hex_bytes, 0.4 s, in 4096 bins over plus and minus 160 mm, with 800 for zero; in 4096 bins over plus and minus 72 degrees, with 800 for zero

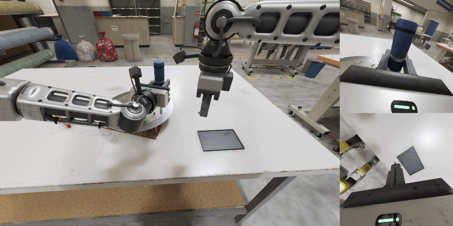R 95 226 297, 0 100 0, 31 0 95, 2. L -29 212 451, 31 1 95, 95 -1 -31, 34. Base. Head -4 38. Camera 395, 0 62 79, 100 0 0

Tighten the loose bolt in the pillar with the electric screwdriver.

800800800800800800FFF7B98007FA800800800FFF800800800800800
